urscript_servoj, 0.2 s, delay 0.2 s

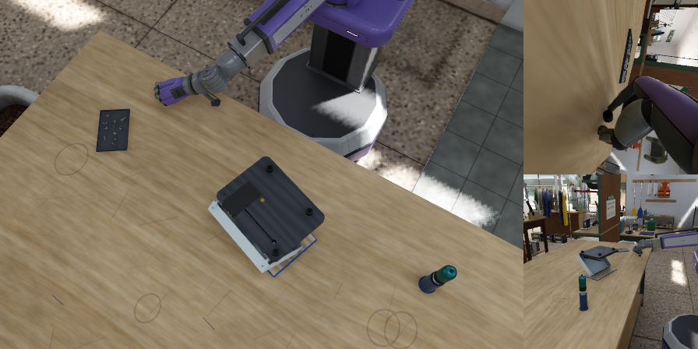R joints 17 75 56 -64 -47 18, 599 -331 14, -27 -74 -61, 94 -34 0, 13, tips 15 25 122, 15 70 123, 7 36 86, -9 32 78, -18 32 70. Torso joints 545. Base. Camera 1144 405 1300, -33 -22 -92, -52 85 -2
servoj([0.2998, 1.3134, 0.056, -1.1083, -0.8273, 0.3188])
rq_move(219)
set_thumb([0.015, 0.025, 0.122])
set_index([0.015, 0.070, 0.123])
set_middle([0.007, 0.036, 0.086])
set_ring([-0.009, 0.032, 0.078])
set_little([-0.018, 0.032, 0.070])
set_torso([0.545])
set_base([0.000, 0.000, 0.0000])

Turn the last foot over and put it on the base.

servoj([0.2987, 1.3154, 0.057, -1.1058, -0.8292, 0.3166])
set_index([0.014, 0.070, 0.123])
set_ring([-0.008, 0.031, 0.078])
set_little([-0.018, 0.033, 0.070])
